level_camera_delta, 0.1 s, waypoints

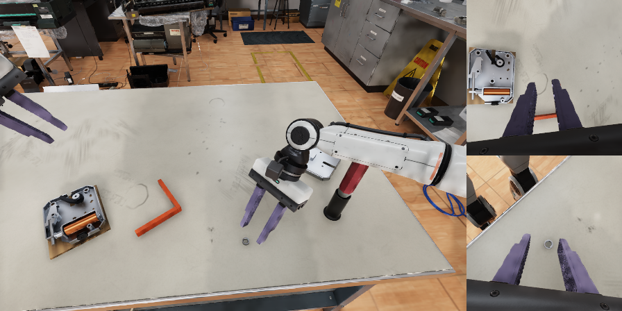R 49 509 262, -35 88 -31, -67 0 74, 45. L -379 298 374, 13 91 40, 63 -39 68, 26. Base. Camera 1341, 0 70 71, 100 0 0

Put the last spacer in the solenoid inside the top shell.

R482532497497497502500 L500500500 B500500500
